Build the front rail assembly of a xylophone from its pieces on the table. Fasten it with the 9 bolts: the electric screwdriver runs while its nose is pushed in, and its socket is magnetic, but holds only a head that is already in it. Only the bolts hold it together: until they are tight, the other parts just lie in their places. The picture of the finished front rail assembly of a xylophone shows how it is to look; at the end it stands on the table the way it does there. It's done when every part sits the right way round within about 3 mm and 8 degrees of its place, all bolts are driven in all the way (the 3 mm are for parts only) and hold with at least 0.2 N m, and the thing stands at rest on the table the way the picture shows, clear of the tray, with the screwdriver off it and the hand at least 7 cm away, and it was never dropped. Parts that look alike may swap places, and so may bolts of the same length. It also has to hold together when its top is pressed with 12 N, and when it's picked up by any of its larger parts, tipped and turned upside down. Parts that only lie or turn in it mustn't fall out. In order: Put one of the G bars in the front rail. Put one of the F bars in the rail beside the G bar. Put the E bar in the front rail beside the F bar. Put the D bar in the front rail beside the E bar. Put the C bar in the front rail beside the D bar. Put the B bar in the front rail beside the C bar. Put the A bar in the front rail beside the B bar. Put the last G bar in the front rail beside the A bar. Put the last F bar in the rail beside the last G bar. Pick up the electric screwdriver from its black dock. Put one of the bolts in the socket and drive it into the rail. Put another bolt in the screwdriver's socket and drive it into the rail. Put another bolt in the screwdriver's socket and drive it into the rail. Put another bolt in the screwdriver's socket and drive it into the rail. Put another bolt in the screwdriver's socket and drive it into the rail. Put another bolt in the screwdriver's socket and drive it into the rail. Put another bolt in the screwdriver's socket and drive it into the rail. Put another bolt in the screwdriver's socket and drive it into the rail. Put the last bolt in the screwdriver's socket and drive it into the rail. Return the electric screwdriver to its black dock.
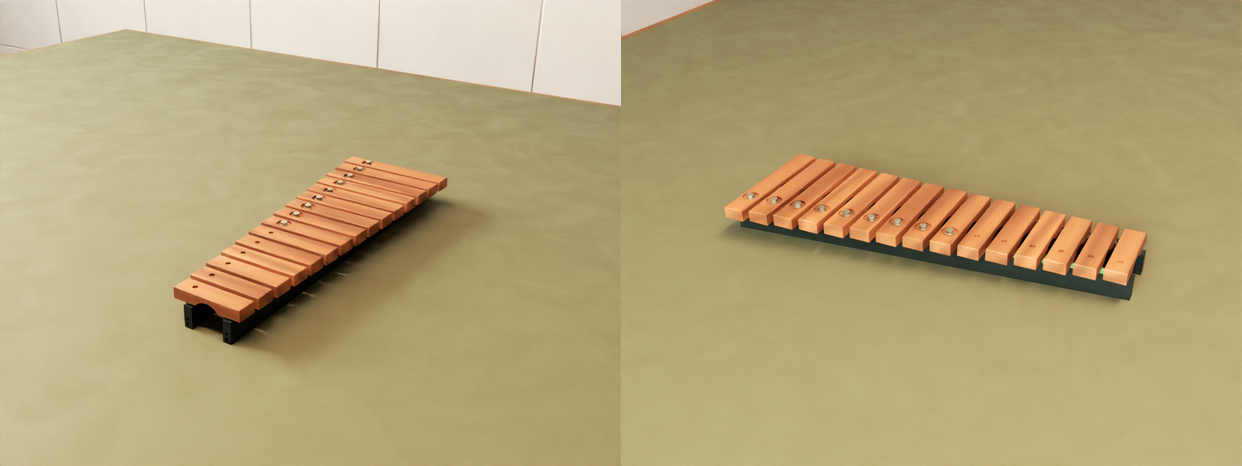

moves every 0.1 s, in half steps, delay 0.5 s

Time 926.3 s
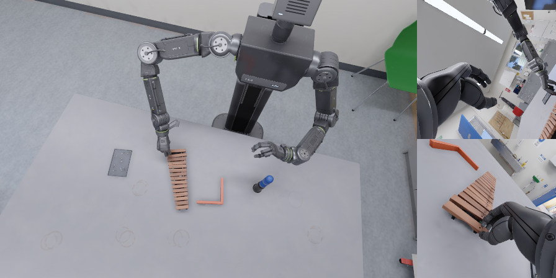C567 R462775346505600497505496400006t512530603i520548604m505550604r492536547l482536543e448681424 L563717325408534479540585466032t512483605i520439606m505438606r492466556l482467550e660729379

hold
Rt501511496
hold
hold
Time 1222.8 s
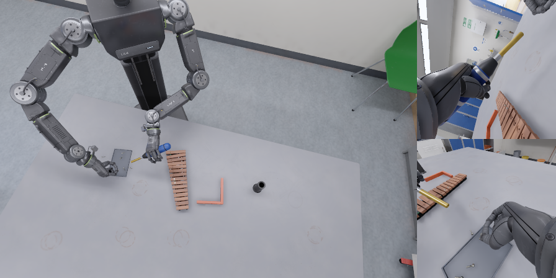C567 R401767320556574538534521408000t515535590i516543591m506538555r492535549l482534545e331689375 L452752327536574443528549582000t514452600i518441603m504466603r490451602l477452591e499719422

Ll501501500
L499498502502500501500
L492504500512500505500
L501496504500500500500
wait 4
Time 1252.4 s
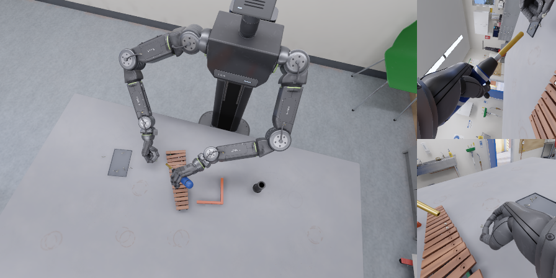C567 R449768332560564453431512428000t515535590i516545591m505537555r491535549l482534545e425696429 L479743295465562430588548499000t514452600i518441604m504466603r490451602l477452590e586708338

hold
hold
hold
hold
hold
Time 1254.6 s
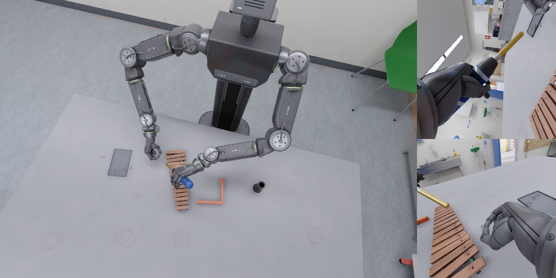C567 R451768334562563454434512426000t514535590i516545591m505537555r491535549l482534545e425697432 L479743295465562430588548499000t514452600i518441604m504466603r490451602l476452590e586708338

hold
Lm501504498l501500500
hold
hold
hold
Rt501502499
hold
hold
hold
Ri500497499
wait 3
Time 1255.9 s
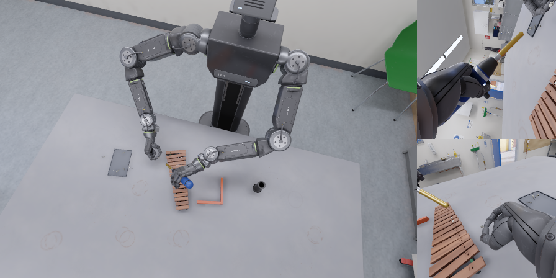C567 R451768334562563454434512426000t515535590i516545591m505537555r491535549l482534545e425697432 L479743295465562430588548499000t514452600i518441604m504466603r490451602l477452591e586708338

hold
hold
hold
hold
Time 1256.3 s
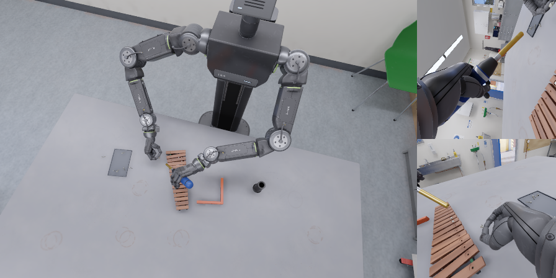C567 R451768334562563454434512426000t515534590i516544591m505537555r491535549l482534545e425697432 L479743295465562430588548499000t514452600i518441604m504466603r490451602l477452591e586708338

R502500501500498498500 L498498507500502500500
R502500501505494495500 L487506516496504499500
R502500500508490490500 L474516527494506500500
R500498500510488489500 L462524539490508501500
R498498500510488489500 L457526542490510501500
R499496502 L459524541490508501500
L468522535494506500500
L478518528
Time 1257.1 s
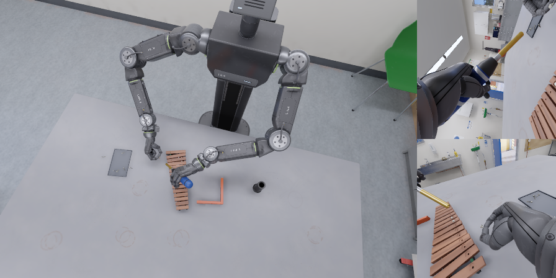C567 R452768334564563456435513425000t515534590i516544591m505537555r491535549l482534545e425696432 L478744296465561429588548498000t514452600i518441604m504466603r490451602l477452591e586708339

L487514522
hold
L498500507
hold
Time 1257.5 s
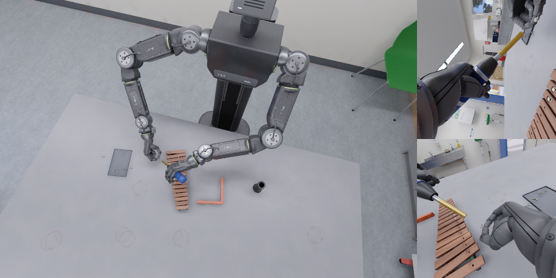C567 R451768334570561463441521422000t515534590i516544591m505537555r491535549l482534545e423692427 L470748302461557428587548490000t514452600i518441604m504466603r490451602l477452591e579714344

hold
hold
hold
hold
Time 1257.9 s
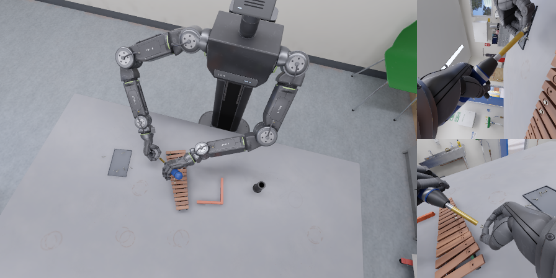C567 R451768334571561464441521422000t515534590i516544591m505537555r491535549l482534545e422692427 L467751306460556427587547489000t514452600i518441604m504466603r490451602l477452591e576716348

Ll501501500
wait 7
Ll499500500
hold
hold
hold
hold
Ll501499500
hold
Ll501500500
Ll500501500
hold
hold
hold
hold
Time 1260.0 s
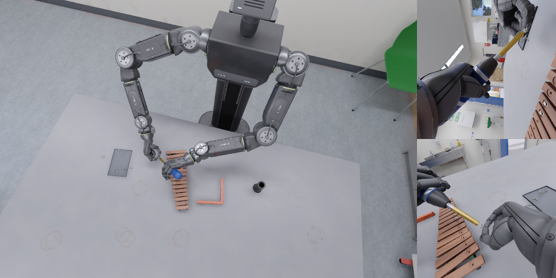C567 R451768334571561464441521422000t515534590i516544591m505537555r491535549l482534545e422692427 L467751306460556427587547489000t514452600i518441604m504466603r490451602l477452591e576716348

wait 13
L502498501
L500500500502502500500
L500504500506502500500
L500504498508502500500
L500506498508502500500
L500504498506504500500
L500504500506504500500
L500504500508502500500
L500504500508502500500
L498504499508502498500
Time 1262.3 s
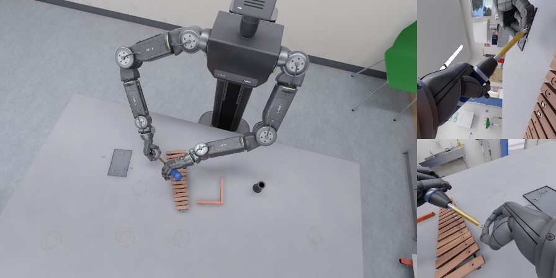C567 R451768334571561464441521422000t515534590i516544591m505537555r491535549l482534545e422692427 L466752305460558429587548489000t514452600i518441604m504466603r490451602l477452591e575716348

L500504500506502499500
L500502500504502499500
L502498501
Le495496497
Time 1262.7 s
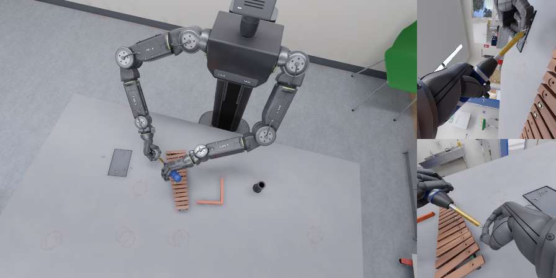C567 R451768334571561464441521422000t515534590i516544591m505537555r491535549l482534545e422692427 L466754305458560432587548489000t514452600i518441604m504466603r490451602l477452591e574716348

hold
hold
hold
hold
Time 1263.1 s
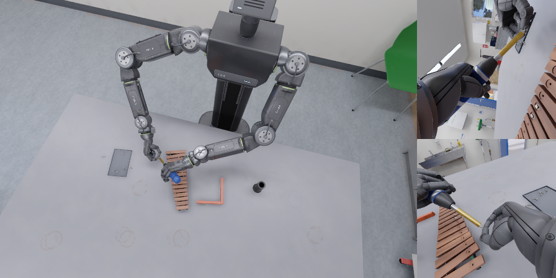C567 R451768334571561464441521422000t515534590i516544591m505537555r491535549l482534545e422692427 L465755305458563435587548490000t514452600i518441604m504466603r490451602l477452591e573715348

hold
Ll501500500
hold
hold
hold
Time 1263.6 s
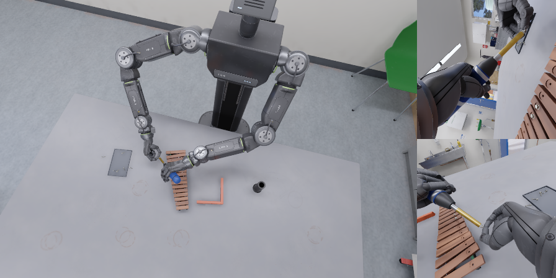C567 R451768334571561464441521422000t515534590i516544591m505537555r491535549l482534545e422692427 L465755305458563435587548490000t514452600i518441604m504466603r490451602l477452591e573715348

hold
hold
hold
Ll500501500
hold
hold
Ll499500500
hold
hold
Ll500499500
hold
Ll501500500
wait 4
L501498504
hold
L499498504
Rt499503498 L501498504
L501500504
hold
L501498504
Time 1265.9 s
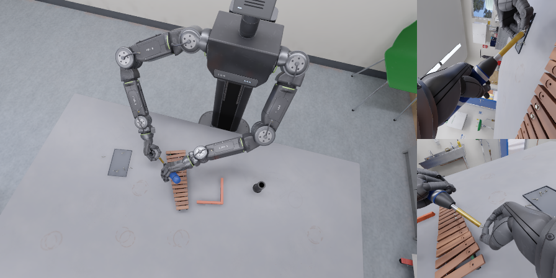C567 R451768334571561464441521422000t515534590i516544591m505537555r491535549l482534545e422692427 L465755305458563435587548490000t514452600i518441604m504466603r490451602l477452591e573715348

Rt501503499 L501498506
L503498505507494494500
L505500505511488487500
L507500502511488487500
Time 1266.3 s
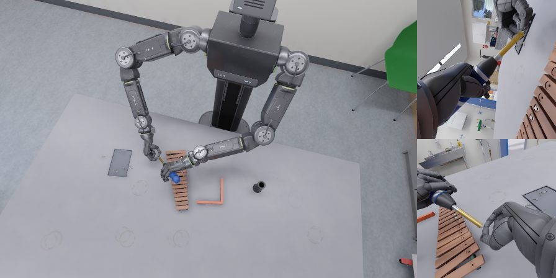C567 R451768334571561464441521422000t514534590i516544591m505537555r491535549l482534545e422692427 L464756305458563435587548490000t514452600i518441604m504466603r490451602l477452591e573715348

R502498501 L505500503506494492500
L500496502497504505500
L499492502489512513500e503530526
L497492503486514518500e504542538
